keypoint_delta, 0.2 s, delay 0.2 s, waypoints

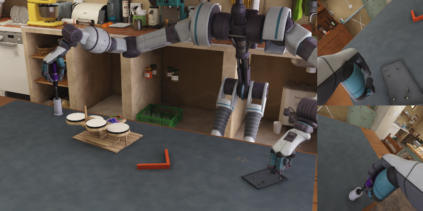R -541 583 1864, 4 100 0, -94 3 -34, 25, tips 22 36 153, 33 80 154, 9 82 154. L 443 716 1159, 0 100 0, 78 0 63, 0, tips 24 -44 134, 27 -72 136, 9 -54 93. Base. Camera 1547, 0 37 93, 100 0 0

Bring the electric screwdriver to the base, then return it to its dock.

R500548500486501496514500505t502525492i498488497m500488495 L501500501500501498499501498t500500500m500500499 B501500500
